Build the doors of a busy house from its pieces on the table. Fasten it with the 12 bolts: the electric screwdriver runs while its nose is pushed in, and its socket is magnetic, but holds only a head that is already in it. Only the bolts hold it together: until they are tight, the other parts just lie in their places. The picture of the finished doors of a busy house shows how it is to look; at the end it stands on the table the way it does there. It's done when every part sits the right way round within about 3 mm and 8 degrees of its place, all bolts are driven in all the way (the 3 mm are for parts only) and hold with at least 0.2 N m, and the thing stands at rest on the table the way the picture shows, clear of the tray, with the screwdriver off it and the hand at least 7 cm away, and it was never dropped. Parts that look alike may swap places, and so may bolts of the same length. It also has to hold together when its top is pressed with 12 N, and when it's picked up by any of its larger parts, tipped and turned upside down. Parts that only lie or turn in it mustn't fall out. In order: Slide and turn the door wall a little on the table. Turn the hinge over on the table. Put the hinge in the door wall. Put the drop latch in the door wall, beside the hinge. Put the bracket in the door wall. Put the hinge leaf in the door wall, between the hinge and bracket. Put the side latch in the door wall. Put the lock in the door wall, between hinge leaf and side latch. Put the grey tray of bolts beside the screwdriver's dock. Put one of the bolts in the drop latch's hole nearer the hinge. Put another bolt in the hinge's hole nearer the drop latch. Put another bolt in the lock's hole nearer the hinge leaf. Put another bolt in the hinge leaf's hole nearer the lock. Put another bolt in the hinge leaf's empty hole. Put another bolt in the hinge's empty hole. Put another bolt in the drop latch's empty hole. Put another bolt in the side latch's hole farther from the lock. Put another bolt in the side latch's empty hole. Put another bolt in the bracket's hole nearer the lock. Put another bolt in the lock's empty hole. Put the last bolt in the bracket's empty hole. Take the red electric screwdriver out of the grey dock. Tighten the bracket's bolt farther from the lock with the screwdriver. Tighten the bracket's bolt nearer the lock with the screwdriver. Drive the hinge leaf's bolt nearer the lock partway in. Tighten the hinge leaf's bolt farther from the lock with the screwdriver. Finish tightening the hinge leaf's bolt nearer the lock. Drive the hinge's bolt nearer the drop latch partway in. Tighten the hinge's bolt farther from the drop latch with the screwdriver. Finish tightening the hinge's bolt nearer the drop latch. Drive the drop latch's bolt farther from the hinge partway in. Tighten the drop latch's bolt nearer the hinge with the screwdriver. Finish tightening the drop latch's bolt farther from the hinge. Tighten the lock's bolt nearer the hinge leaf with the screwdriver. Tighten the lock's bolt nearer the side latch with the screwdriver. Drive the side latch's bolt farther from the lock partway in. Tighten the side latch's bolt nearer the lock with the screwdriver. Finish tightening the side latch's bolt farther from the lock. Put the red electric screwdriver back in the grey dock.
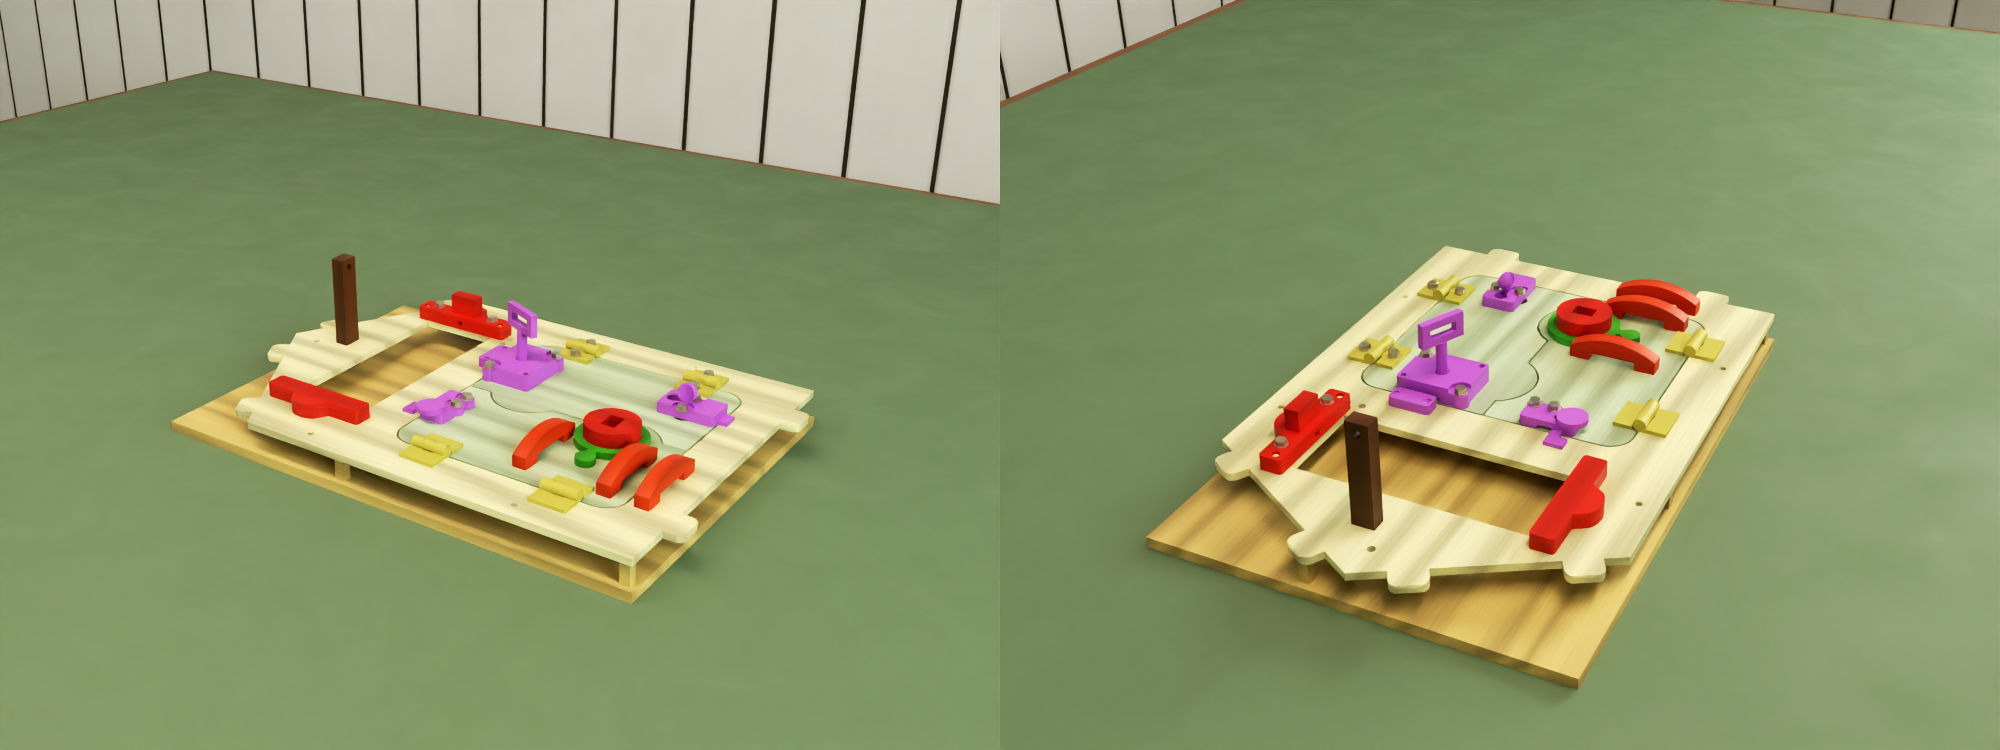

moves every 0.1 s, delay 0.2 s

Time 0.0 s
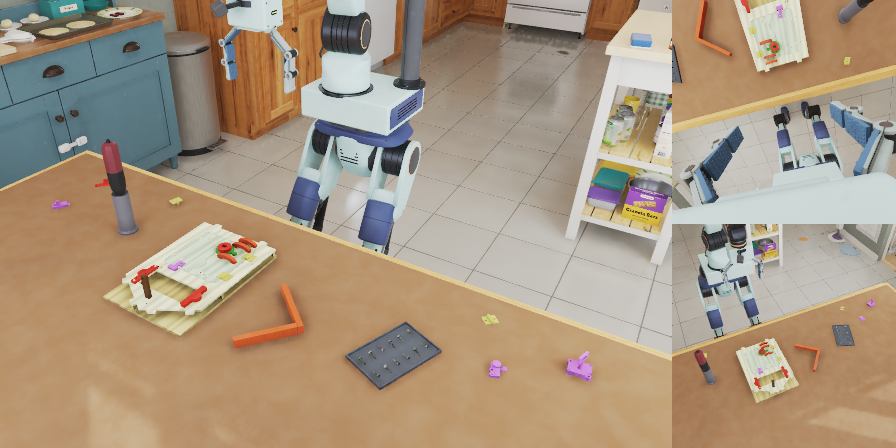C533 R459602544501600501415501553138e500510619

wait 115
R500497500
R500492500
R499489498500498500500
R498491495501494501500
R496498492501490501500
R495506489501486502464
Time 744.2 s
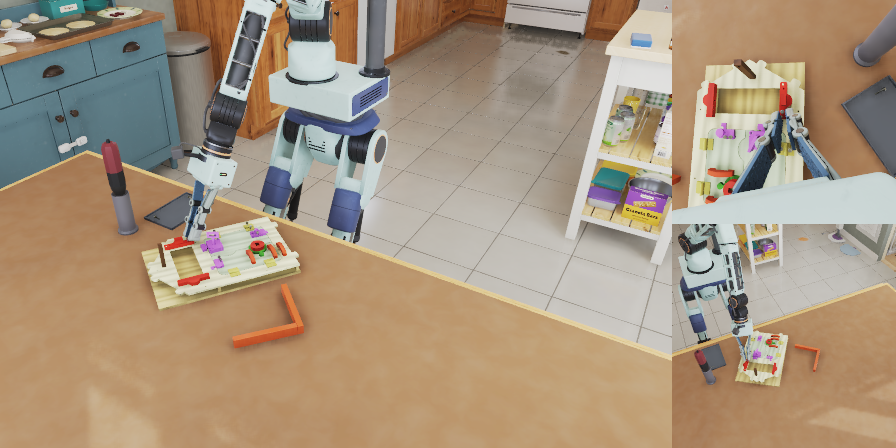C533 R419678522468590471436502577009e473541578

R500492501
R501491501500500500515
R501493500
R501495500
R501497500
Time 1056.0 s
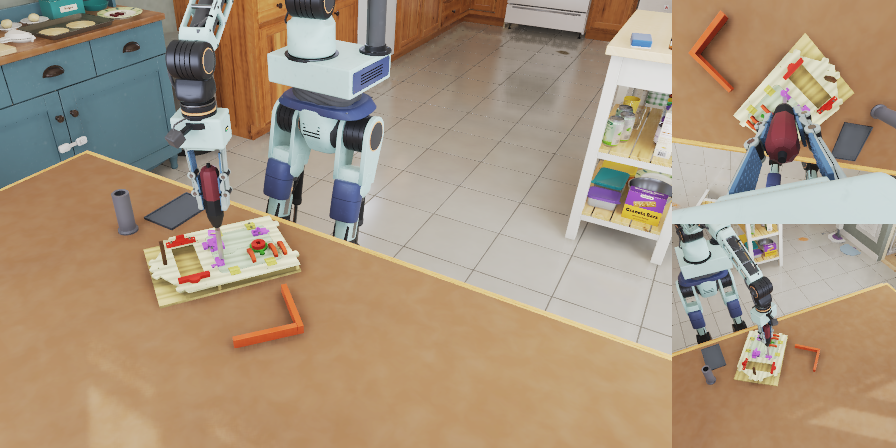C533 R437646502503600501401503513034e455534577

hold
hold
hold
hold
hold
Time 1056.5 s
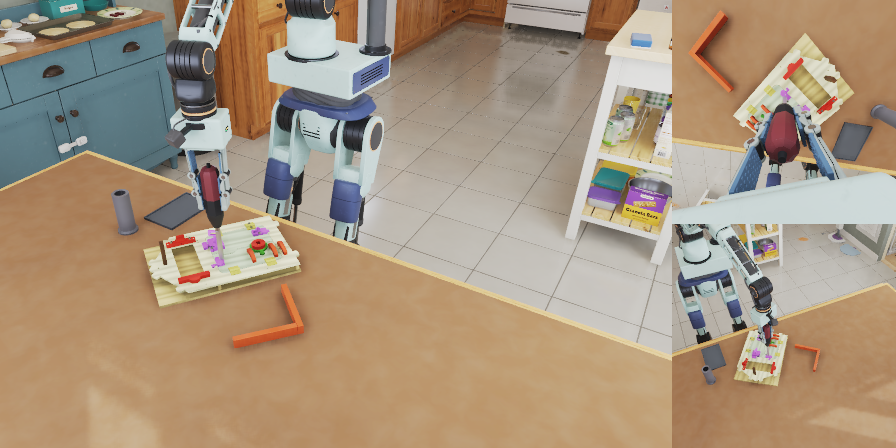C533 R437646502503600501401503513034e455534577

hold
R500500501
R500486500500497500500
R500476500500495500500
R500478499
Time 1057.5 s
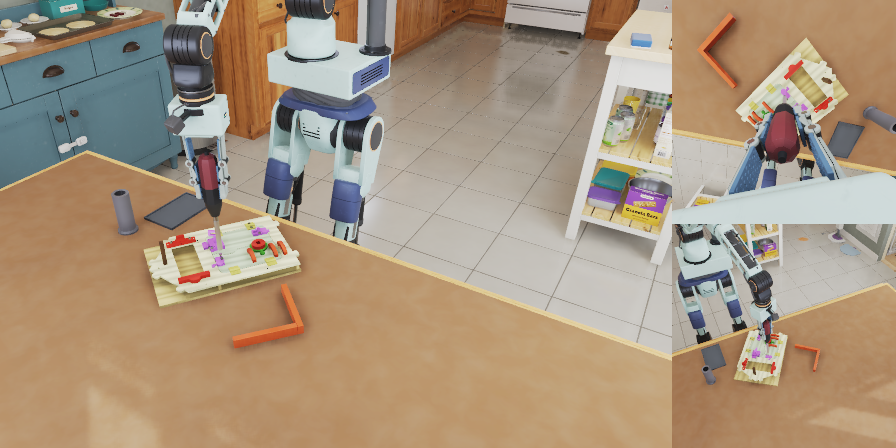C533 R437639502503600501400503508034e456531579

hold
hold
hold
hold
hold
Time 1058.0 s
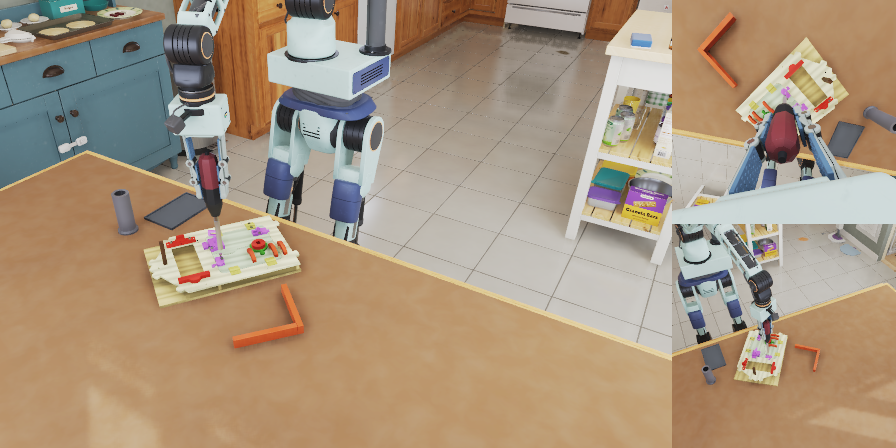C533 R437639502503600501400503508034e456531579

hold
hold
hold
hold
hold
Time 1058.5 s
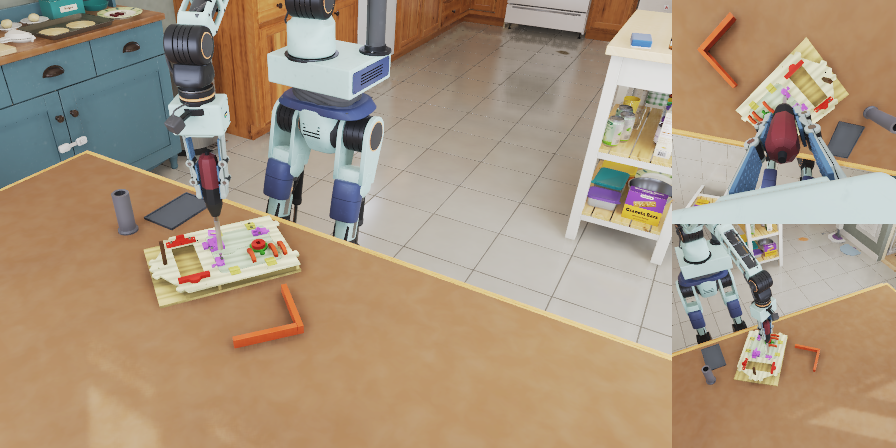C533 R437639502503600501400503508034e456531579

hold
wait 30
R500500504499500500500
R500502508497501500500
R499502512494502501500
R499503515493502501500
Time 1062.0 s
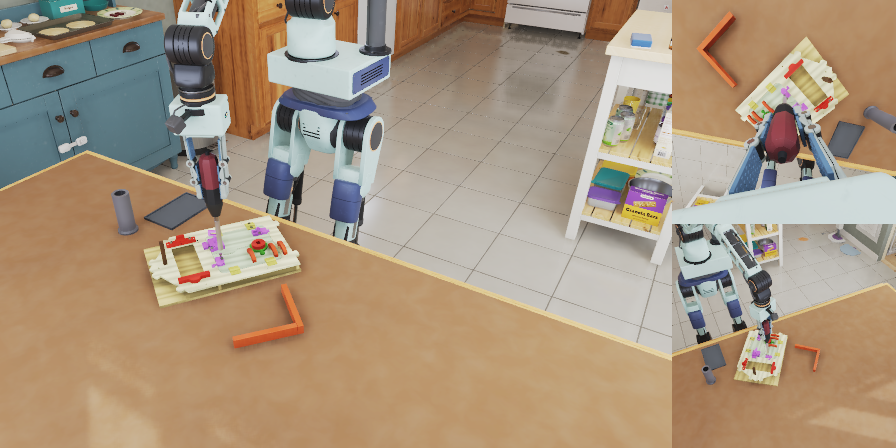C533 R437640503503600500400503508034e456530579

R500504515494502500500
R500504512495502500500
R500503509496502501500
R500501508497501500500
R500499504
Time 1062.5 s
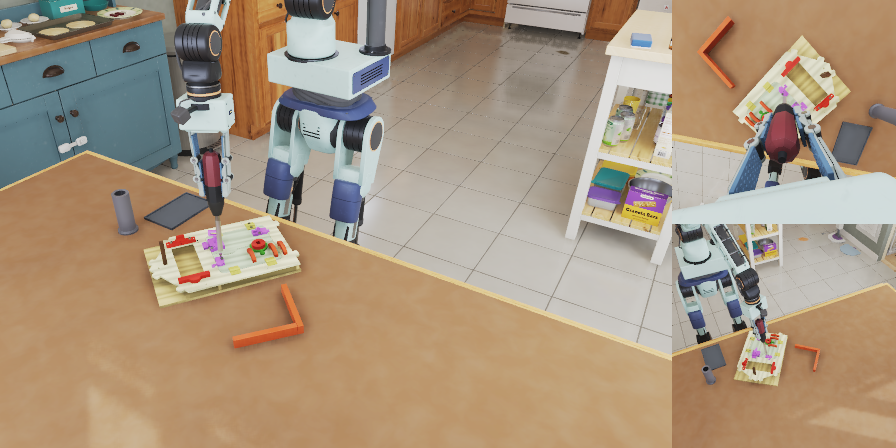C533 R437643511502599487401503512034e456521587

hold
hold
hold
R500499501
hold
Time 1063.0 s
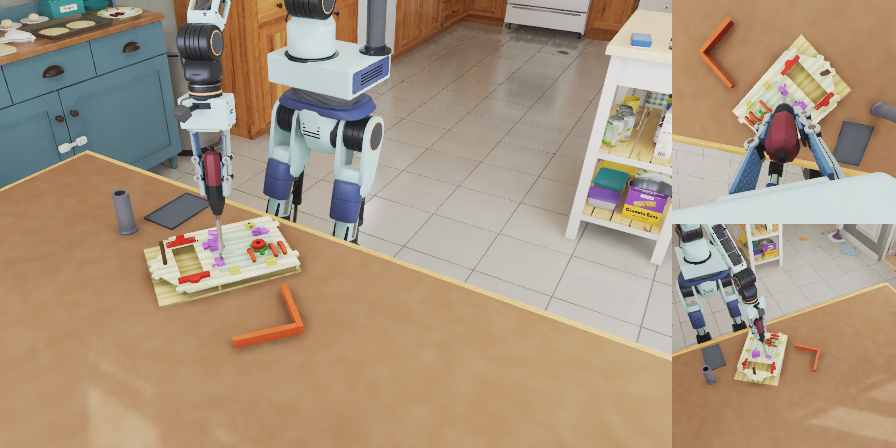C533 R437643511502599486401504512034e455520588

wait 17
R500500500
R500502499
R500503499
R500504499
R500503500
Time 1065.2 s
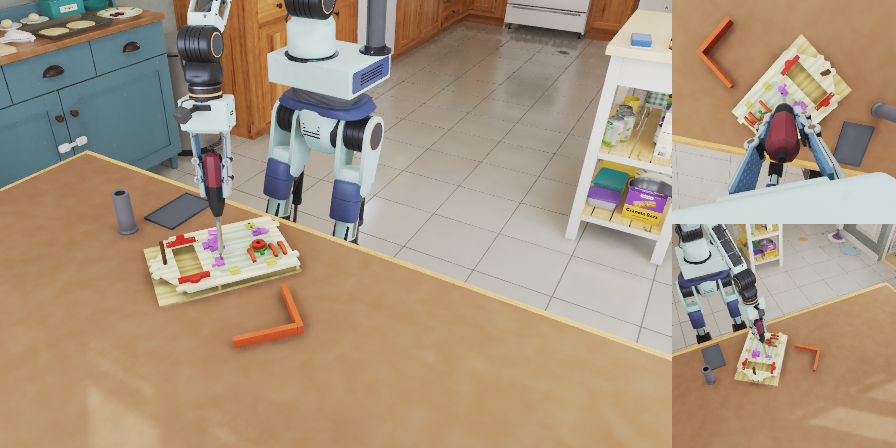C533 R437644511502599486401504512034e455520588

R500504501
hold
hold
R500503500500501501500
hold
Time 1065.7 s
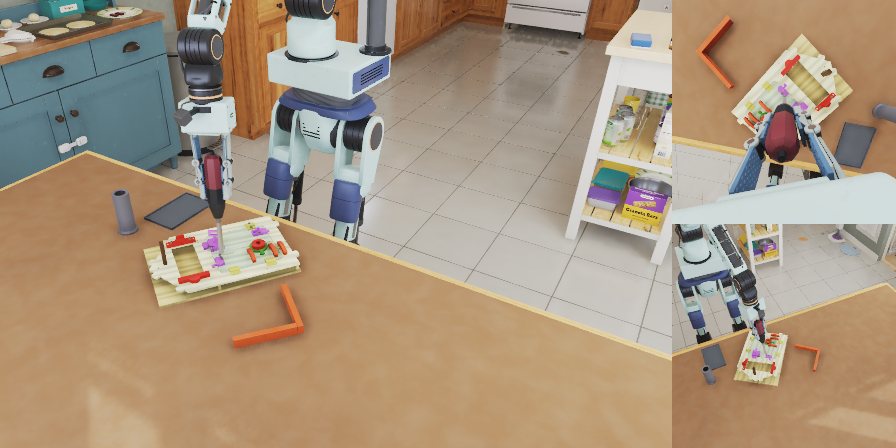C533 R437645511502599486401504512034e454521588

hold
hold
hold
R500504501
R499503498504500500500
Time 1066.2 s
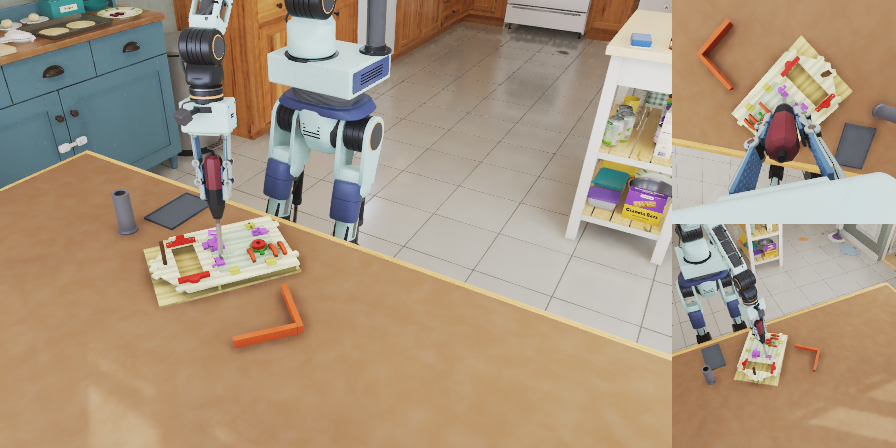C533 R437645511501599485401503513034e455521588

R499503494507500499500
R499504492508500498500
R499504492508500498500
R499503492508500499500
R499504492507500500500
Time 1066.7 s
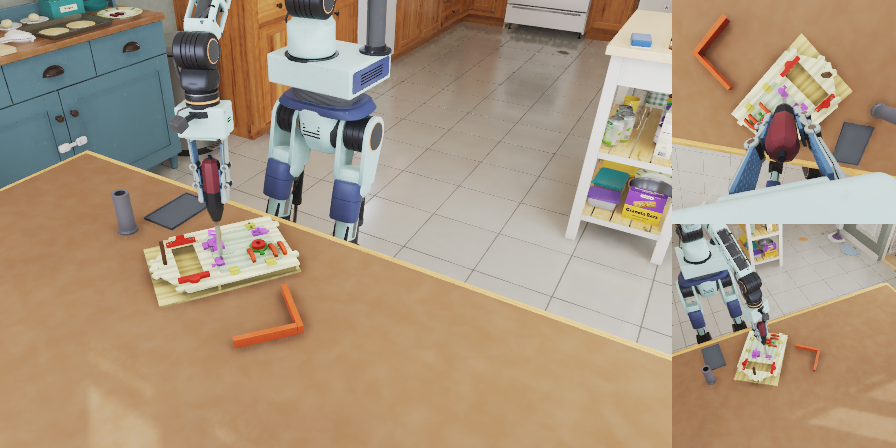C533 R436645507503600494401504513034e455527582

R499504495505500500500
hold
R500504501
hold
hold
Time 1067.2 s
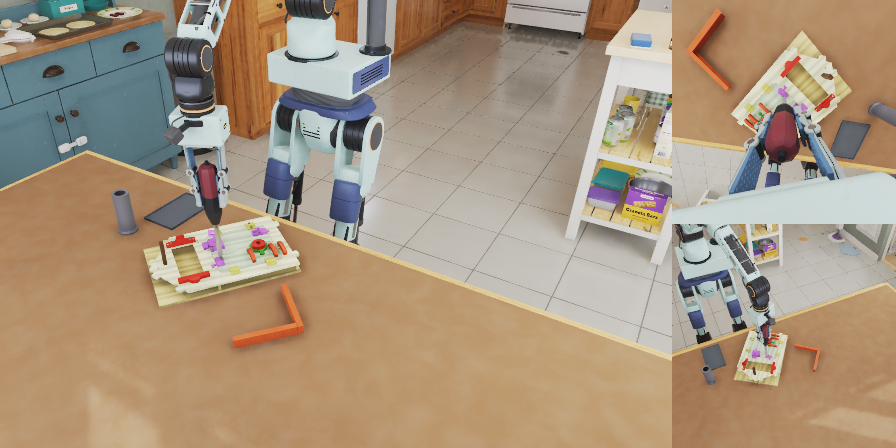C533 R436645504503600501401503513034e455532578

hold
hold
hold
hold
hold
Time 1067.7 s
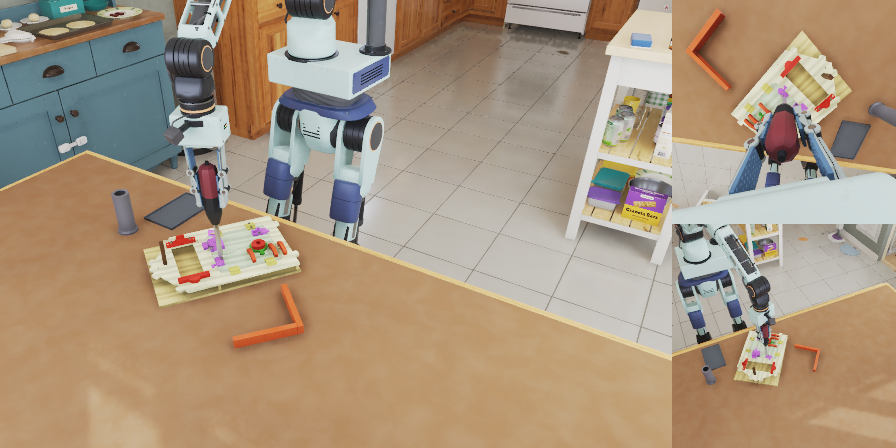C533 R436645504503600501401503513034e455533578

hold
hold
R500502501
R500501500
hold
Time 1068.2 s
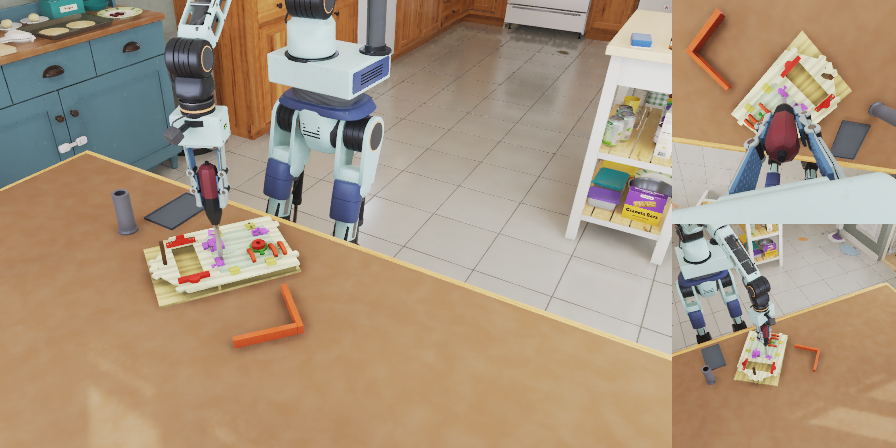C533 R436645504503600501401503513034e455533578

R500501500
R500500501
R500500502
hold
R500500502
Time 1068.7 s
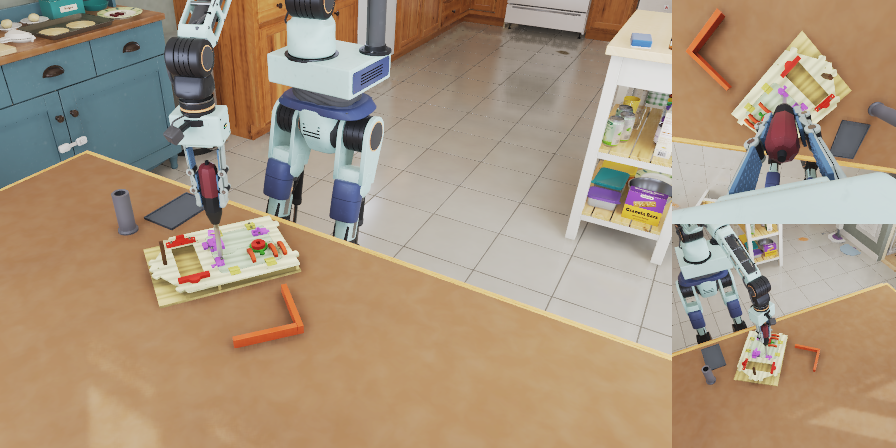C533 R436645504503600501401503513034e455533578

hold
hold
hold
R500499500
hold
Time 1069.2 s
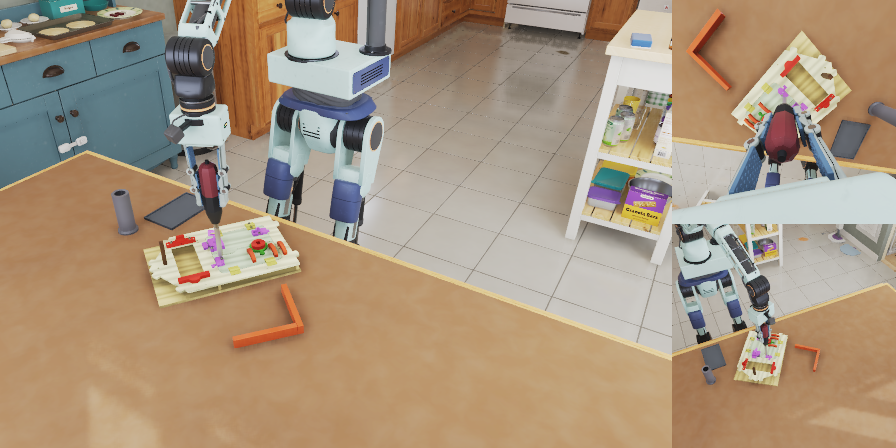C533 R436645504503600501401503513034e455532578

hold
R500500501
hold
hold
hold
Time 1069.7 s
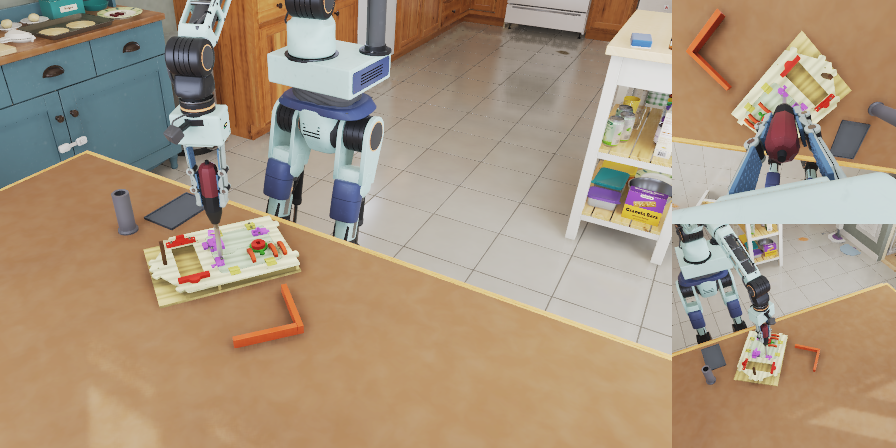C533 R436645504503600501401503513034e455532578

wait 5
R500501501
R500502501
R500503501
hold
R500503500
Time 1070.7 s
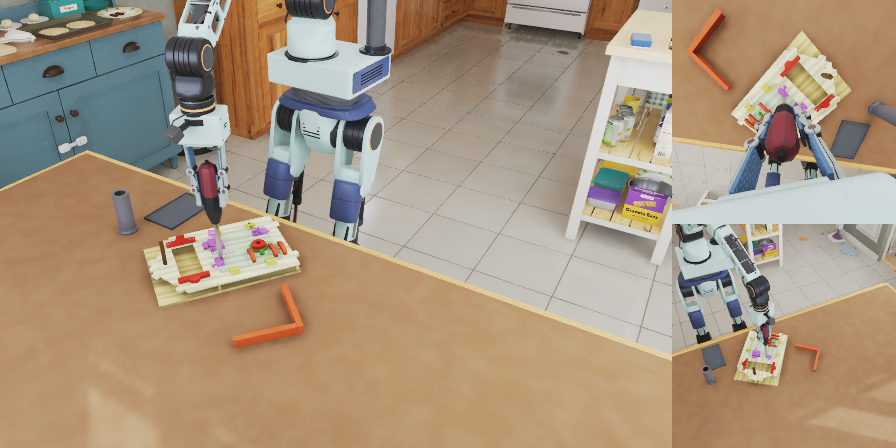C533 R436645504503600501401503513034e455532578

hold
hold
R500503501
hold
hold
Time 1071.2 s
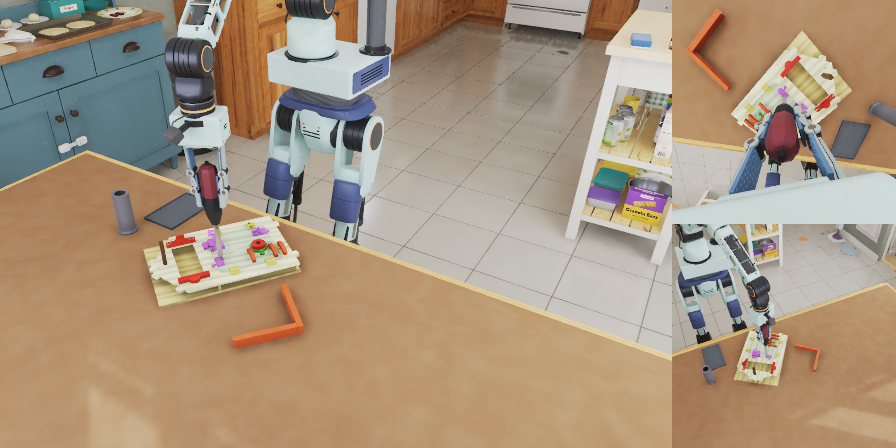C533 R436645504503600501401503513034e455532578

hold
hold
R500503501
hold
hold
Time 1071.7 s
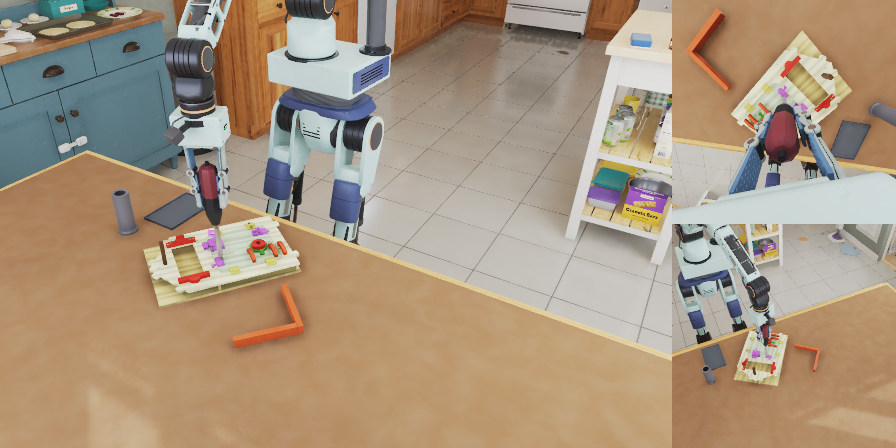C533 R436646504503600501401503513034e455532578

hold
R500503501
hold
hold
R500503501
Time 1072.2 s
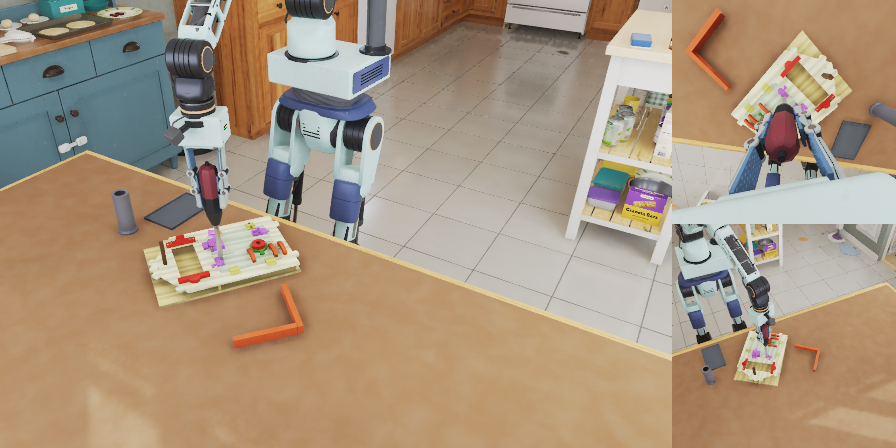C533 R436646504503600501401503513034e455532578

hold
hold
hold
hold
hold
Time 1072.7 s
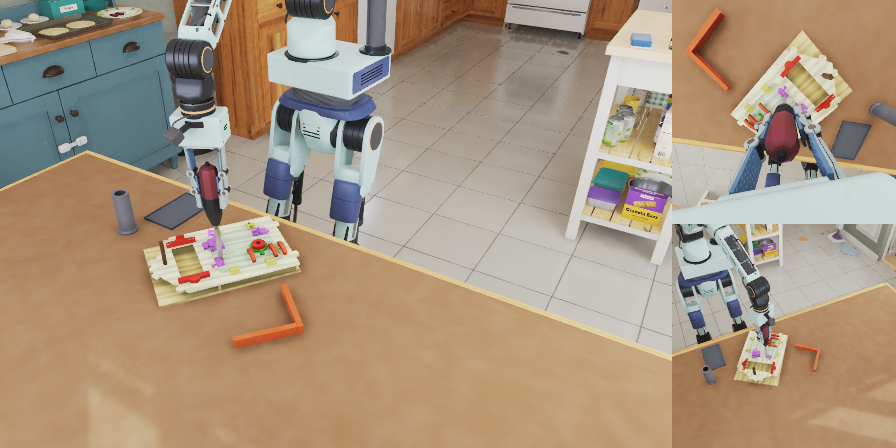C533 R436646504503600501401503513034e455532578

hold
hold
hold
R500503501
hold
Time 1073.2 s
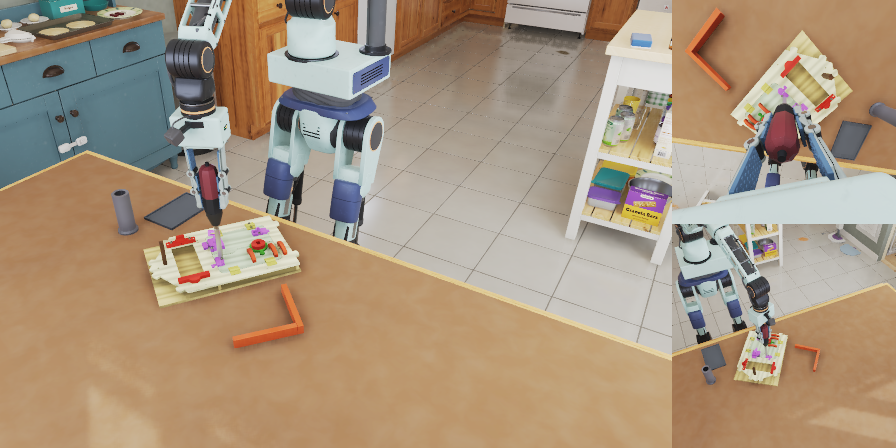C533 R436646504503600501401503513034e455532578

R500504501
hold
hold
hold
R500504501
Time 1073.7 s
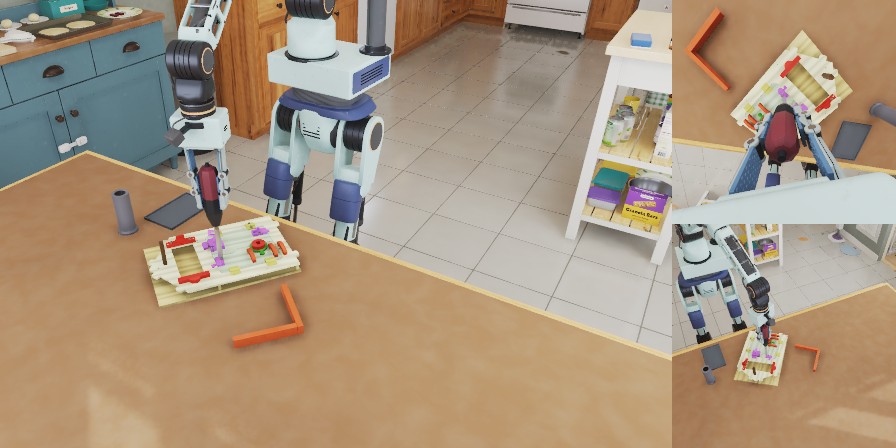C533 R436646504503600501401503513034e455533578

hold
hold
hold
hold
R500504501
